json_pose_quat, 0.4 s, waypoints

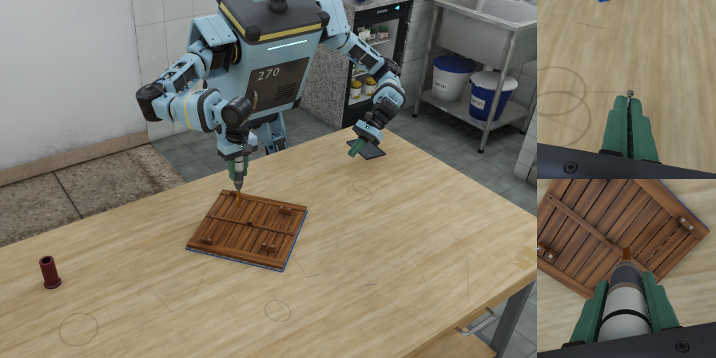R 481 -410 233, 1 0 -100, 2 -100 0, 31. L 419 118 98, 4 -75 -66, -100 -1 -4, 2. Base. Camera 1628 -1096 1143, -67 47 -57, 56 83 3
{"right": {"position": [0.481, -0.410, 0.233], "rotation": [0.000, -1.000, -0.009, -0.006], "gripper": 0.031}, "left": {"position": [0.419, 0.118, 0.098], "rotation": [0.275, 0.641, -0.648, 0.306], "gripper": 0.002}, "base": [0.000, 0.000, 0.000]}

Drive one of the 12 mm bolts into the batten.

{"right": {"position": [0.466, -0.288, 0.258], "rotation": [0.003, -1.000, -0.009, -0.005], "gripper": 0.001}, "left": {"position": [0.445, 0.003, 0.125], "rotation": [0.419, 0.570, -0.550, 0.444], "gripper": 0.000}}
